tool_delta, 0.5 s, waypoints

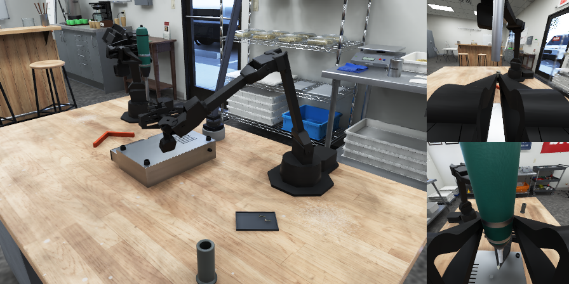R -223 198 1066, 69 32 -65, -68 -1 -73, 37. L -221 356 1067, -55 -3 83, 83 0 55, 2. Camera 587, -1 41 91, 100 2 0

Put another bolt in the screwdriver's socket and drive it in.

R500501500500500500490 L502500500500500500498
